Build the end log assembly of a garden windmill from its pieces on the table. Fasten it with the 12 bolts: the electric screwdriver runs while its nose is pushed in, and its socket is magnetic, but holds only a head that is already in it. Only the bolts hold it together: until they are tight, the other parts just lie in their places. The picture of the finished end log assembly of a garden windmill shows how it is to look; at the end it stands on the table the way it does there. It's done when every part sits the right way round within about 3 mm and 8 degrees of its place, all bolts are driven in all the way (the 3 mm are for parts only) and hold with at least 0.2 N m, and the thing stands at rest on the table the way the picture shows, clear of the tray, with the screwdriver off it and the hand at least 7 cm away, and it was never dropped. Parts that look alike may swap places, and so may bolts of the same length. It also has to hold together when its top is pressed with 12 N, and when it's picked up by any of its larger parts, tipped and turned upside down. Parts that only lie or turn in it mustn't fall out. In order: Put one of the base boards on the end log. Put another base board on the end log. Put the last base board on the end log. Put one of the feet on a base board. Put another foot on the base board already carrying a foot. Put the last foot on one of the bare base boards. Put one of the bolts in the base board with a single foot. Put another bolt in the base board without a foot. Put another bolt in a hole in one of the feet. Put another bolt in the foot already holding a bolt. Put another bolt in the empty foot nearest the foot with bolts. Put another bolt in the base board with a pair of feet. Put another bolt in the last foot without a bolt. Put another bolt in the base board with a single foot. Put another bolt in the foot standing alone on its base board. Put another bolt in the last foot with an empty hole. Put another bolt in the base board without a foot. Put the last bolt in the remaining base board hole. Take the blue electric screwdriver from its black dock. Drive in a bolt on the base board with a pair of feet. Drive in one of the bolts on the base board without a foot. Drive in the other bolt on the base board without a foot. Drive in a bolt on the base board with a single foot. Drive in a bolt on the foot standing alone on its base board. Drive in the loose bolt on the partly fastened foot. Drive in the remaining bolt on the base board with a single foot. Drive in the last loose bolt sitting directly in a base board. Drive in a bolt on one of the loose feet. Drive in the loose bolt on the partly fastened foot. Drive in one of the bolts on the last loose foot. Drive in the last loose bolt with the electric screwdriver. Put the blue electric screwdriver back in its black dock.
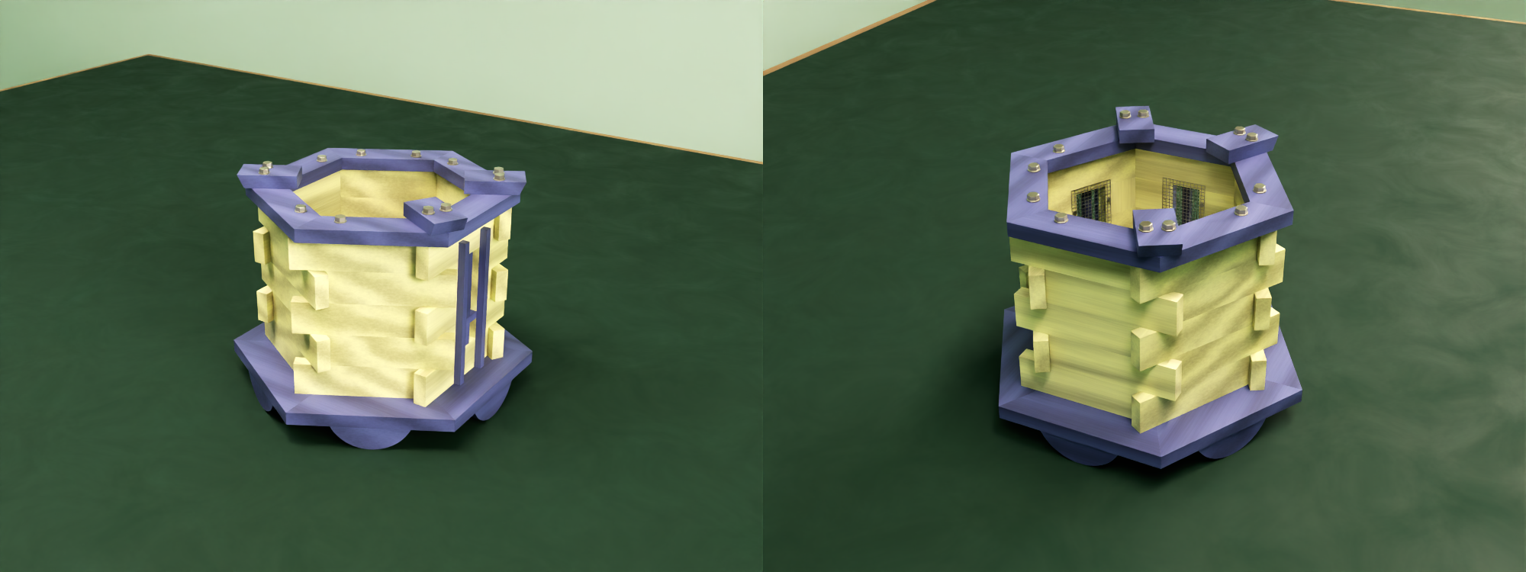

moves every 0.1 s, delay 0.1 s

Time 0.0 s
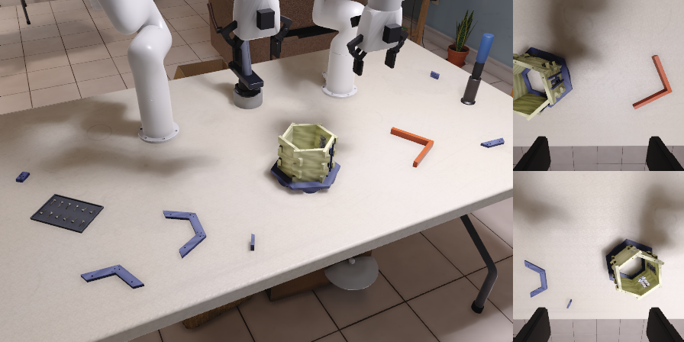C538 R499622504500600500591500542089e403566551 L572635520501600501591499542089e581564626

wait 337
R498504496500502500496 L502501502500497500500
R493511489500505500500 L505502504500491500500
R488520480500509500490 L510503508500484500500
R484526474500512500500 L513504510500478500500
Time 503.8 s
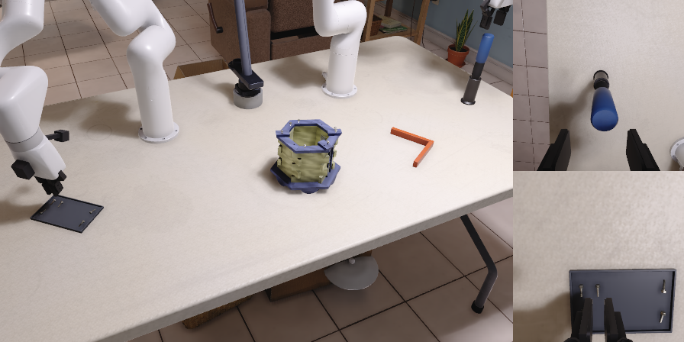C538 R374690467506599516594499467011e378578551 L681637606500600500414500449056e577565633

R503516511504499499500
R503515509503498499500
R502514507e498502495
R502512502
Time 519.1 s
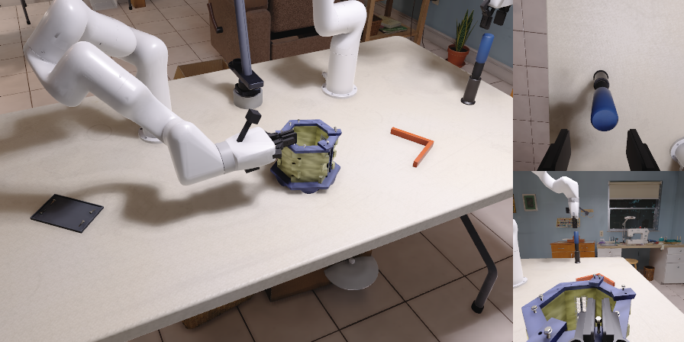C538 R520666489591493540540501408006e392600497 L681637606500600500414500449056e577565633

hold
hold
hold
hold
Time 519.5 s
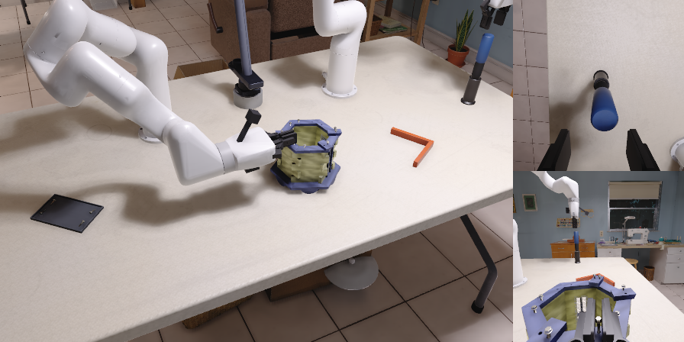C538 R520666489591493540540501408006e392600497 L681637606500600500414500449056e577565633

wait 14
R500501500
R500502500
hold
R500501500
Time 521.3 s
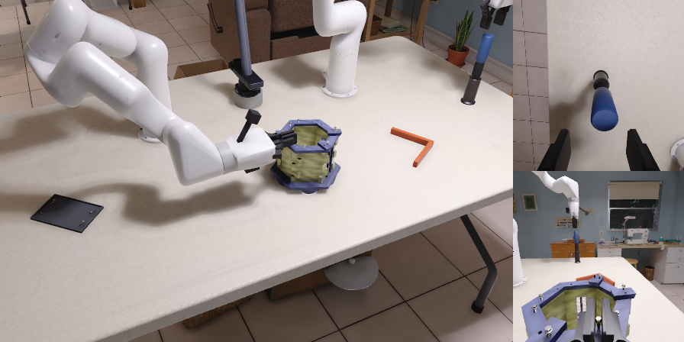C538 R520666489591493540540501408006e392600497 L681637606500600500414500449056e577565633

R500501500
R500502500
hold
hold
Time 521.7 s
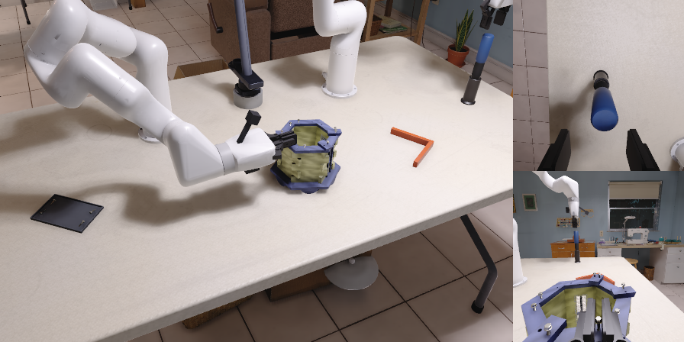C538 R520667489591493540540501408006e392600497 L681637606500600500414500449056e577565633

hold
hold
hold
Re474531497
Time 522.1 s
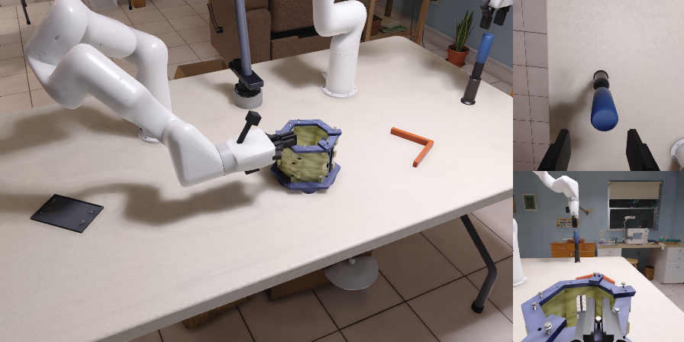C538 R520667489591493540540501408006e392601497 L681637606500600500414500449056e577565633

hold
hold
hold
hold
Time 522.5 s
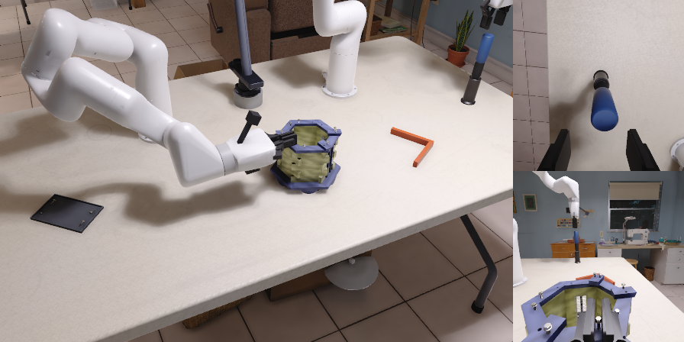C538 R520667489591493540540501408006e385608496 L681637606500600500414500449056e578565632

hold
hold
hold
hold
